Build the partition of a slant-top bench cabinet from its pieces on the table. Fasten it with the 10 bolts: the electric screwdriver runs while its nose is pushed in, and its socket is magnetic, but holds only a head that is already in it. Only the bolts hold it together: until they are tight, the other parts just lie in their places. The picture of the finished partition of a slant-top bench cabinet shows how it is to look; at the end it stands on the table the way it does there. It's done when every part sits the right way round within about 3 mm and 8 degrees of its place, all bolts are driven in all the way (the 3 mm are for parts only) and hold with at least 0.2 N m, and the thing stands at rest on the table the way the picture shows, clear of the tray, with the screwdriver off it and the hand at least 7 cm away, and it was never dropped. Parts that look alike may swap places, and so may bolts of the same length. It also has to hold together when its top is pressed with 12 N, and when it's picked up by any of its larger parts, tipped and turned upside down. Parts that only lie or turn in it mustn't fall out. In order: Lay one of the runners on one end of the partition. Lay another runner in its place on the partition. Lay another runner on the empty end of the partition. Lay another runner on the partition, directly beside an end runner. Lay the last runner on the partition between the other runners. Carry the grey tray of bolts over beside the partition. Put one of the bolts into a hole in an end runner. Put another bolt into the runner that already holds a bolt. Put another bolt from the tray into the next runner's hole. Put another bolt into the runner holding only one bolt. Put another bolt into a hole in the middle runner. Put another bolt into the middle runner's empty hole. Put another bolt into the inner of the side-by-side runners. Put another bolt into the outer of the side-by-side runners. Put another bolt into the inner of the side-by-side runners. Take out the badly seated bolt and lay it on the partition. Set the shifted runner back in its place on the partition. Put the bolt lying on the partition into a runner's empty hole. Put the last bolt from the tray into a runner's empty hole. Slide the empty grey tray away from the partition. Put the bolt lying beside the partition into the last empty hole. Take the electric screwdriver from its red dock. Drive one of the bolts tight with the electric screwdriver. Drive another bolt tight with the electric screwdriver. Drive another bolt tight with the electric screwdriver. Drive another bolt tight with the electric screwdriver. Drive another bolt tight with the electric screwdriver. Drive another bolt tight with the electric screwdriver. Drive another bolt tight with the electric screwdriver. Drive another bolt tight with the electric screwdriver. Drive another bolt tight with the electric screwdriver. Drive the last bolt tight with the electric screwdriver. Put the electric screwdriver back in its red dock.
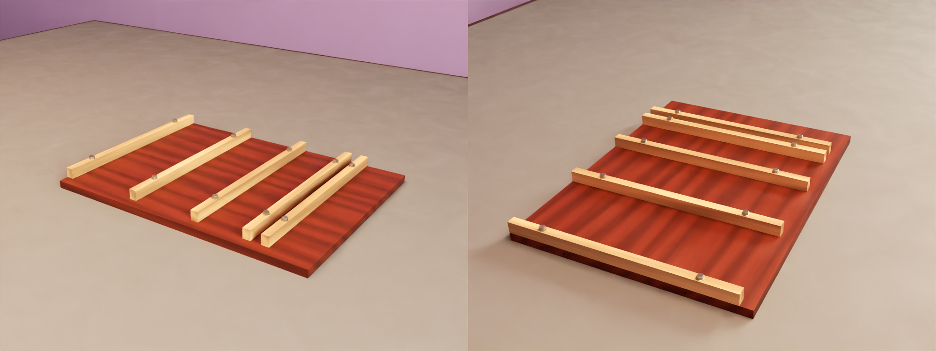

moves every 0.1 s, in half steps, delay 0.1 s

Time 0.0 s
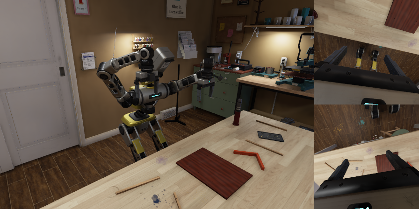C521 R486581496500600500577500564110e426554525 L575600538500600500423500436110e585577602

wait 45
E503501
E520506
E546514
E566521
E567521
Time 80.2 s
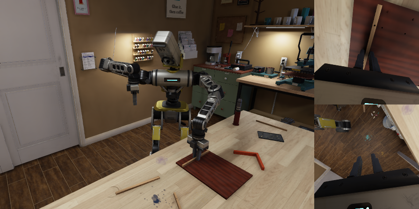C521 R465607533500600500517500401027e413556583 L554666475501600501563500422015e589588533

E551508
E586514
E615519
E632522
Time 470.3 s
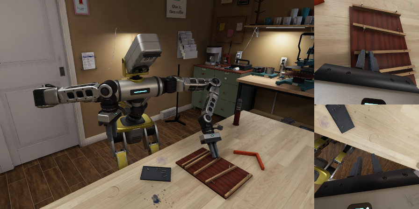C521 R452608431500600500473500404027e382566444 L581662472520573435409490461011e594585565

R519520506510472499497 L502482501
R531536513517454498507 L499470502499498502500
R543550518522436499490e543516474 L494456499503494506500
R551562520526424494495 L487440499507484516500e499490511
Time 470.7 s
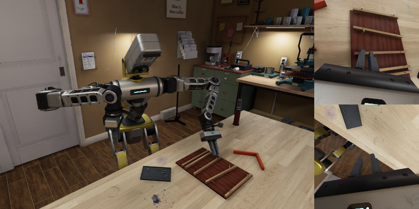C521 R457614433499600510500510400024e386568442 L580657472520574436409489459011e593584567

R555570520529418489500e562536473 L474428501513472526500
R557574521531416486495 L461424508520456537500
R559570522533416479494 L455416506525446544500
R556574523534418476500 L449414508530438545500
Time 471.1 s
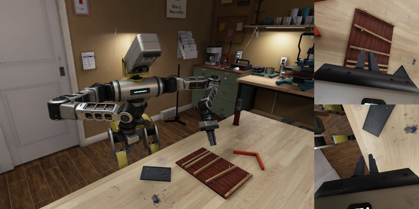C521 R471631438494594533565529430013e403579435 L573639473516586452431475432011e594579564

R554570522535420471500 L446412506532434541500
R553568524535422467500 L446412506533430535500
R553566524535426463500 L449412505533430531500
R549562519533434463500 L456416505533434526500
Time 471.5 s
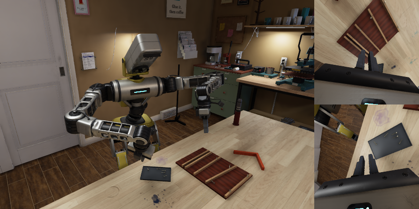C521 R481644443490585551595523479013e415589433 L563622475509597477474480405011e594572552

R544554516528446468500 L463426504530442520500
R531540511519460474500 L471448502521458512500
R518524508512476484500 L481470501513476505500
R507510504505490491500 L491486499506488501500
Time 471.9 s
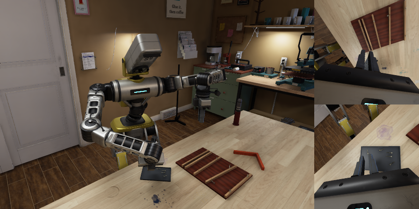C521 R490655446487576563598501519013e430601437 L555608475500600499514499401011e591562538

L497496501502496501500
hold
hold
hold
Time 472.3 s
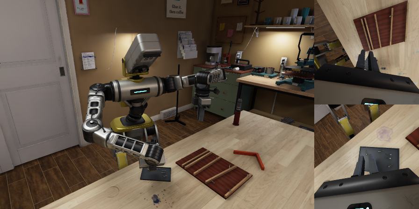C521 R490655446488576563598500520013e430601437 L555607476500600500516500401011e591562537

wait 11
R500504500
R499508502
R498514508500498500500
R497520514
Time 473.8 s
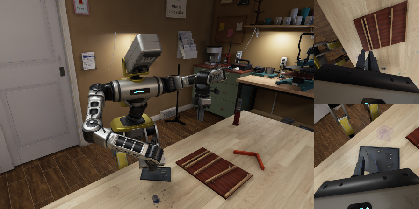C521 R490656446488576563598500520013e430601437 L555607476500600500516500401011e591562537

R496526519e496506502
R495530520
R495526518
R496522516
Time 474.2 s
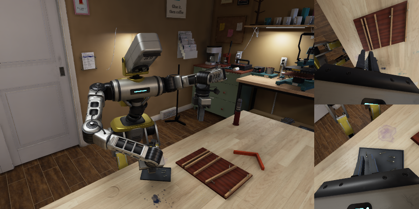C521 R489662451487576563598500520013e429604438 L555607476500600500516500401011e591562537

R498516512
R497514510
R499510506
R498506503
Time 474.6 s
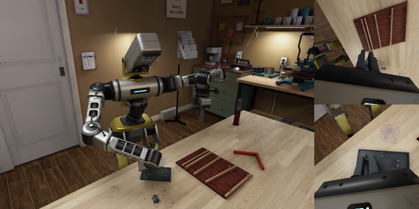C521 R488665453487576563598500520013e428605438 L555607476500600500516500401011e591562537

R498504503
R499502502
hold
R500502500500498500487
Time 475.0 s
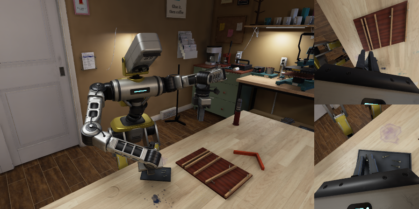C521 R488666454487577563598500520013e428606438 L555607476500600500516500401011e591562537

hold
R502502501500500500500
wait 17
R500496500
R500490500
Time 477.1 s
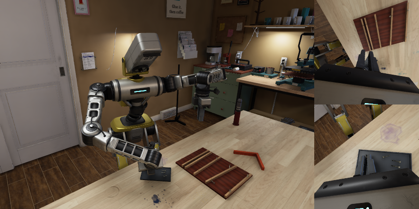C521 R488666454486576563598500521006e428606438 L555607476500600500516500401011e591562537

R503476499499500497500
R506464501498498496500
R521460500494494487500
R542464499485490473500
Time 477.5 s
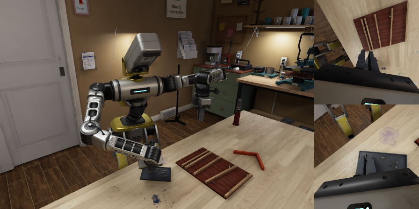C521 R489661454487577562598499522006e427604437 L555607476500600500516500401011e591562537

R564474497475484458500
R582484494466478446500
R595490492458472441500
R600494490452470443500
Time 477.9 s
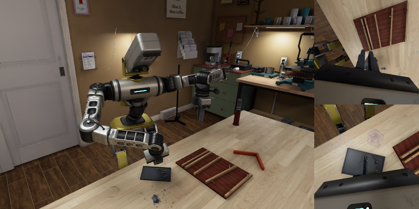C521 R504655453509590544588472539006e428600436 L555607476500600500516500401011e591562537

R603494490447468444500
R603494490442468448500
R606492492438468455500
R610492489435470461500
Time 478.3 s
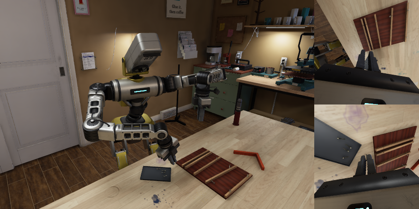C521 R523654451535592516565464567006e432600437 L555607476500600500516500401011e591562537

R605494489435474465500
R592500493440478472500
R569508496452484479500
R541518496469490487500
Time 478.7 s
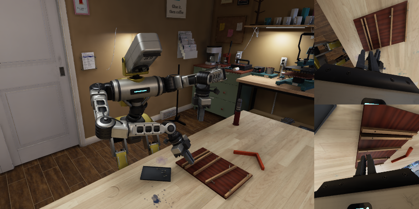C521 R546653449558580484541488590006e445599440 L555607476500600500516500401011e591562537

R518524497483494493500
R504522498
R500514500
R498506499499502502500
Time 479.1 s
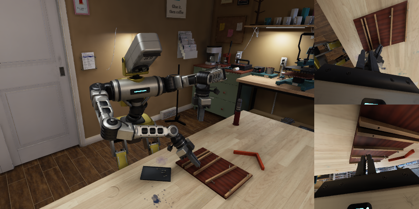C521 R551657448564573476536500593006e448603443 L555607476500600500516500401011e591562537

hold
hold
hold
hold
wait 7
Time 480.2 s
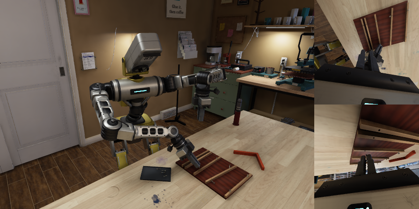C521 R551658448563573475537500593006e448603443 L555607476500600500516500401011e591562537

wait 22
R500502500
R500504500
R500508500
R499510497
R499512497
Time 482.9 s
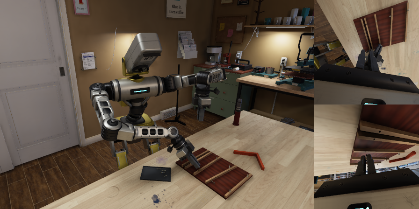C521 R551659448563573475537500593006e448604443 L555607476500600500516500401011e591562537

R499512497
R500510500
R500508500
R500506500
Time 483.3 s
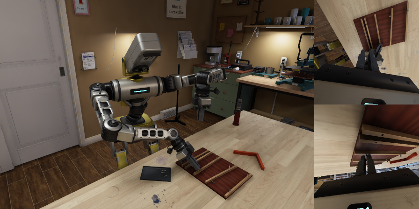C521 R551661448563573475537500593006e448604443 L555607476500600500516500401011e591562537

R500508500
hold
hold
hold
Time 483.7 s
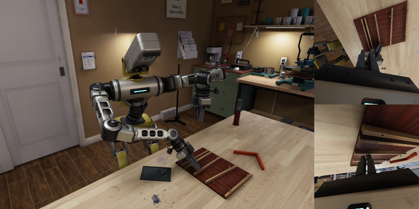C521 R551661448564573474537500593006e448605444 L554607476500600500516500401011e591562537

hold
hold
hold
R499504502
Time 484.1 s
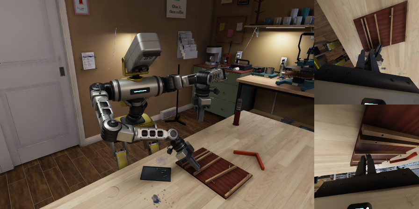C521 R551661448564573475537500593006e448605444 L554607476500600500516500401011e591562537

R497498501
hold
R499496502
R499500502
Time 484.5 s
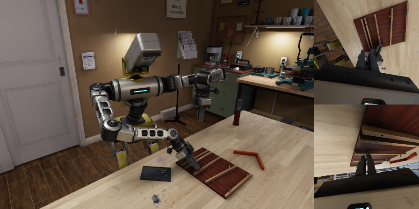C521 R551660448563573475537500593006e448604443 L555607476500600500516500401011e591562537

R500504500
R500506500
R500506500
hold
